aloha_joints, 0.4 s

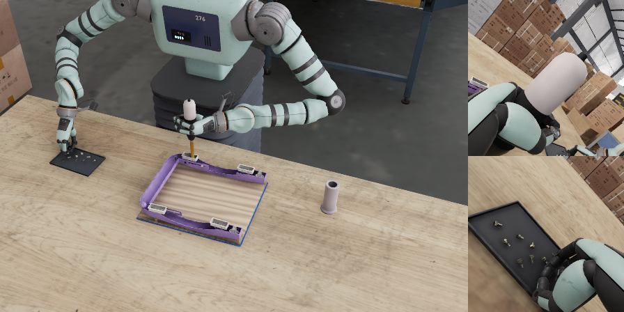R joints 8 57 -23 118 52 -71 61, 408 -303 7, -8 5 -100, 100 4 -8, 0, tips 15 33 90, 16 44 91, 6 37 55. L joints 3 47 -38 132 17 -5 109, 336 49 180, 1 -100 2, -100 -1 3, 0, tips 13 -31 102, 17 -37 103, 4 -35 101. Torso joints 240. Base. Camera 1477 688 1132, -71 -28 -64, -37 93 1
[0.044, 0.817, -0.662, 2.298, 0.294, -0.089, 1.906, 0.00, 0.013, -0.031, 0.102, 0.017, -0.037, 0.103, 0.004, -0.035, 0.101, 0.135, 0.995, -0.406, 2.054, 0.899, -1.242, 1.070, 0.00, 0.015, 0.033, 0.090, 0.016, 0.044, 0.091, 0.006, 0.037, 0.055, 0.240, 0.000, 0.000, 0.000]

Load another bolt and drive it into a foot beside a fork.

[0.044, 0.820, -0.657, 2.305, 0.300, -0.096, 1.909, 0.00, 0.020, -0.048, 0.095, 0.014, -0.016, 0.089, 0.004, -0.035, 0.101, 0.135, 0.997, -0.404, 2.055, 0.902, -1.243, 1.070, 0.00, 0.015, 0.035, 0.089, 0.017, 0.042, 0.090, 0.006, 0.037, 0.055, 0.240, 0.000, 0.000, 0.000]
